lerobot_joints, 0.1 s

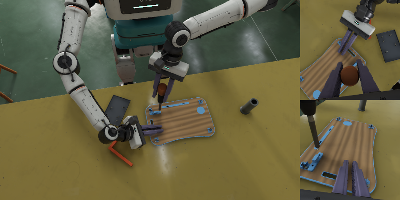R joints 74 20 -100 47 -31 63 -98, 556 -6 27, -13 80 -58, 99 17 0, 9. L joints 114 22 -104 104 -84 67 -134, 478 4 209, 29 -20 -94, -57 -82 0, 35. Torso joints 309. Base. Camera 806 -93 871, -43 7 -90, 16 99 0
{"right_j1.pos": 74.2, "right_j2.pos": 20.0, "right_j3.pos": -100.4, "right_j4.pos": 47.0, "right_j5.pos": -30.6, "right_j6.pos": 62.7, "right_j7.pos": -98.2, "right_grip.pos": 7, "left_j1.pos": 114.1, "left_j2.pos": 22.4, "left_j3.pos": -103.6, "left_j4.pos": 103.8, "left_j5.pos": -83.8, "left_j6.pos": 66.7, "left_j7.pos": -133.6, "left_grip.pos": 27, "t1.pos": 309.2, "forward.pos": 0.0, "left.pos": 0.0, "turn_left.pos": 0.0}

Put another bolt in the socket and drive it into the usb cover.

{"right_j1.pos": 74.1, "right_j2.pos": 19.9, "right_j3.pos": -100.6, "right_j4.pos": 47.0, "right_j5.pos": -30.8, "right_j6.pos": 62.6, "right_j7.pos": -98.1, "right_grip.pos": 8, "left_j1.pos": 114.2, "left_j2.pos": 22.4, "left_j3.pos": -103.5, "left_j4.pos": 103.7, "left_j5.pos": -83.7, "left_j6.pos": 66.8, "left_j7.pos": -133.7, "left_grip.pos": 19, "t1.pos": 309.1, "forward.pos": 0.0, "left.pos": 0.1, "turn_left.pos": 0.0}
